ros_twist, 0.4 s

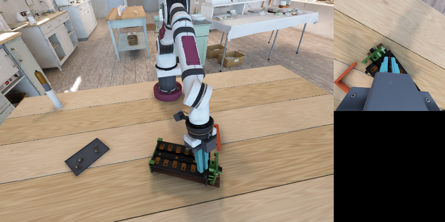R 548 12 99, 21 9 -97, 39 -92 0, 8. Camera 762 -117 539, -74 10 -66, 17 98 -4

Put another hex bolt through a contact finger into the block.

twist: {linear: {x: 0.000, y: 0.000, z: -0.007}, angular: {x: 0.00, y: 0.00, z: 0.00}}
gripper: {position: 0.000}
